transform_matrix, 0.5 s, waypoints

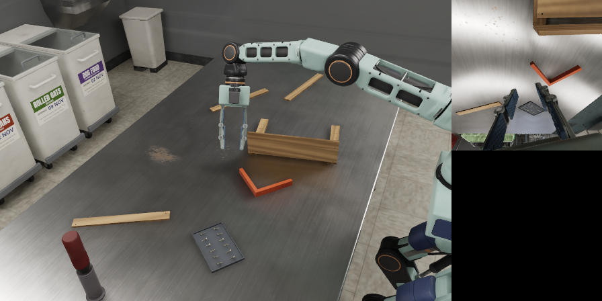R 690 38 130, -12 44 -89, -91 -41 -8, 47. Base. Camera 194 940 859, 40 -70 -59, -89 -46 -6
matrix: 0.401 -0.908 -0.121 0.690 -0.798 -0.411 0.441 0.038 -0.450 -0.081 -0.889 0.130; gripper: 0.047
base: 0.000 0.000 0.000

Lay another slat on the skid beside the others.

matrix: -0.087 -0.988 0.127 0.759 -0.773 0.147 0.617 0.159 -0.628 -0.045 -0.777 0.109
